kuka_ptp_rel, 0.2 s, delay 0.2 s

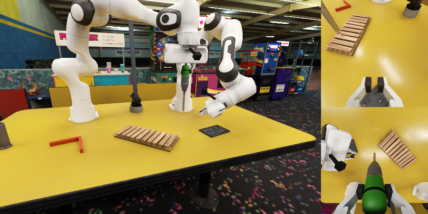R joints 33 22 22 89 -9 71 56, 477 161 339, 0 0 -100, 0 -100 0, 36. L joints -62 32 55 136 21 60 41, 459 282 117, -39 -72 -58, -88 48 0, 11. Camera 1155 -175 401, -91 29 -30, 30 95 1

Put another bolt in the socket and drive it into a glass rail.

R: PTP_REL {A1 -1.61, A2 -0.14, A3 -0.65, A4 4.45, A5 0.25, A6 -4.27, A7 -1.81}
R: GRIP(0.1)
L: PTP_REL {A1 1.21, A2 -2.43, A3 1.11, A4 1.58, A5 -9.10, A6 -3.81, A7 -0.34}
